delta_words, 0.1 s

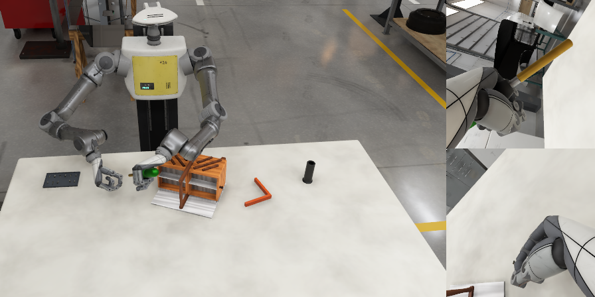R -368 1230 1353, 91 41 -7, -31 55 -78, 0, tips 19 45 122, 19 57 124, 7 47 74, -11 44 67. L -245 1097 1167, -4 73 -68, 86 37 34, 0, tips 22 -64 115, 21 -41 73, 6 -40 73, -10 -36 67. Base. Camera 1333, 3 60 80, 100 -5 0

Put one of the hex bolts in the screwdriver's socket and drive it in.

R right 1 up 3 near 2t500502499i500497499m500500500r500500500 L left 1 down 1 away 2 tipaway 0t502492494i501492487m500492487r499489491 B500500500
